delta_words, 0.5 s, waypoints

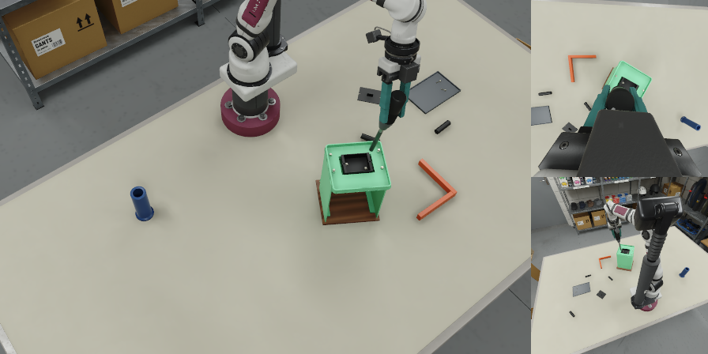R 280 1028 826, 1 95 -32, -87 -15 -47, 35. Camera 2135, 0 84 54, 100 0 0

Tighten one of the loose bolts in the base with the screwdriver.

R right 3 up 3 away 8 tipaway 1 cw 1 tipright 9 close 35
